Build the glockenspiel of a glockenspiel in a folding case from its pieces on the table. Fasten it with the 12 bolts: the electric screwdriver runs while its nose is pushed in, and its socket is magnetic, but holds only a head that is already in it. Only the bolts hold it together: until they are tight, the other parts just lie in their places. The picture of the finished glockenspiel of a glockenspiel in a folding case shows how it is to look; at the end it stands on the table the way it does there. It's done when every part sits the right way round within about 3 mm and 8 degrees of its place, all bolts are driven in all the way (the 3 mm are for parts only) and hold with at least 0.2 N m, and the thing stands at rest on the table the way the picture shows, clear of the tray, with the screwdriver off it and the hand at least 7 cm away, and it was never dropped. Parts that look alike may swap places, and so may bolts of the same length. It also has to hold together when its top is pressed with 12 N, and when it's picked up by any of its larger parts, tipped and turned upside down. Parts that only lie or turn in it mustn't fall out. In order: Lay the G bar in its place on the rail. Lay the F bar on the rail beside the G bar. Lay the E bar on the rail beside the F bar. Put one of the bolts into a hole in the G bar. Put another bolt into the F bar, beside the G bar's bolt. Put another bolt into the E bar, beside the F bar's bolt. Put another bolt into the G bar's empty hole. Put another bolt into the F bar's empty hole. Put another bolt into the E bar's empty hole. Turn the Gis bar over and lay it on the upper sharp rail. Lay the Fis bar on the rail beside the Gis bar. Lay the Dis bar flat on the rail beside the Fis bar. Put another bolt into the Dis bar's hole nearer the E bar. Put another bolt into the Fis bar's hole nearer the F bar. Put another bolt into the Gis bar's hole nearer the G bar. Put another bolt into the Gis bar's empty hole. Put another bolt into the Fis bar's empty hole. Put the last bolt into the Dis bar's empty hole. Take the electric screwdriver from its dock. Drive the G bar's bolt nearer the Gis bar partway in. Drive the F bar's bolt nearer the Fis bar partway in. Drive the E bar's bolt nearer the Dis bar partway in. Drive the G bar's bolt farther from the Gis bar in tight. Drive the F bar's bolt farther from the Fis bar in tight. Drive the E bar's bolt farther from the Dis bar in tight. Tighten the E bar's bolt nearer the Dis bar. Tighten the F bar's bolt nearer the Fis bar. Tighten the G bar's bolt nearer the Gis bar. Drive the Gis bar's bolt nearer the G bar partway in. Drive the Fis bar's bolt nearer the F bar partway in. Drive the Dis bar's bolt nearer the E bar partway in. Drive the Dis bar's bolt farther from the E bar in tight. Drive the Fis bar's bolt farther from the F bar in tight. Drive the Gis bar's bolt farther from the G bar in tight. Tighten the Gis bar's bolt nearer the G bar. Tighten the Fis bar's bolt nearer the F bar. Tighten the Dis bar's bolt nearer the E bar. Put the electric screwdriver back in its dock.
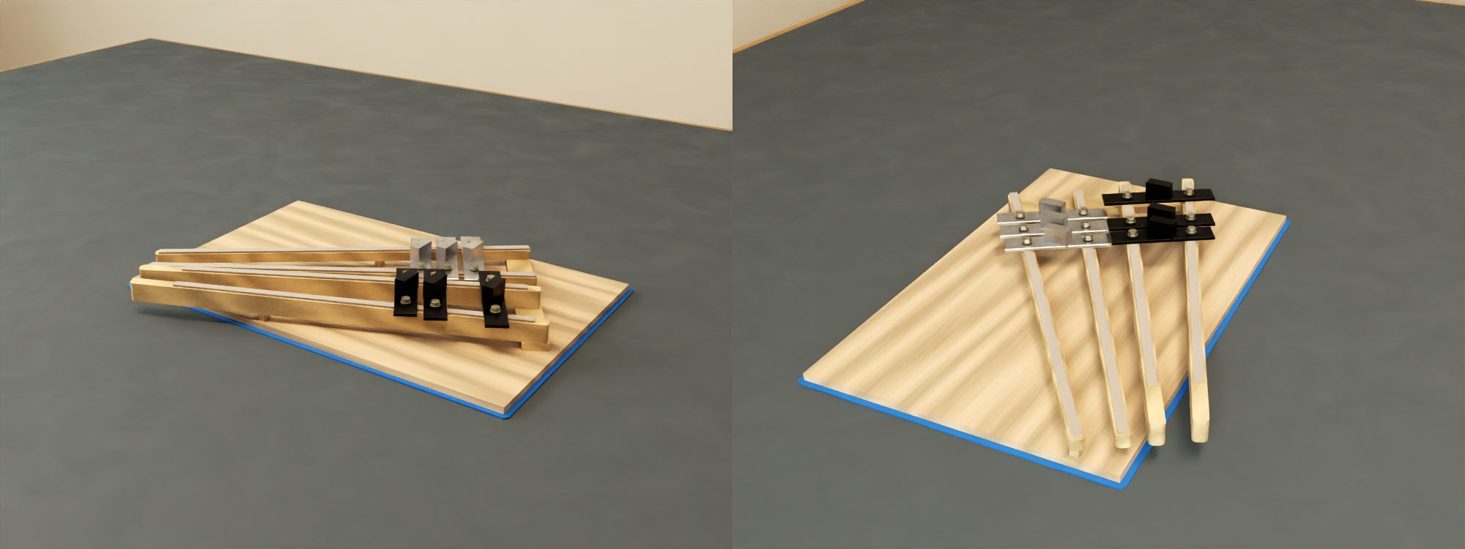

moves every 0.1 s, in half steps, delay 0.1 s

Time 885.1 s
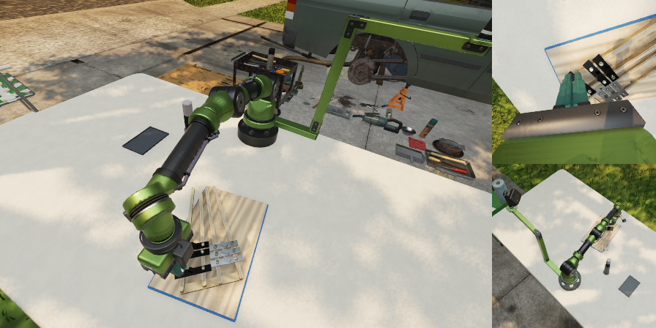C544 R472631295506600497538500593006e493568370

R500508500
R500506500
R500506500
R500504500
hold
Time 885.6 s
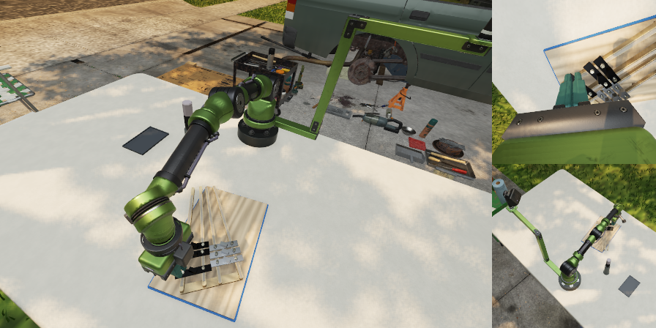C544 R472633295506600497538500593006e493569370

hold
hold
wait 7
R500502500
R500504500
R500506500
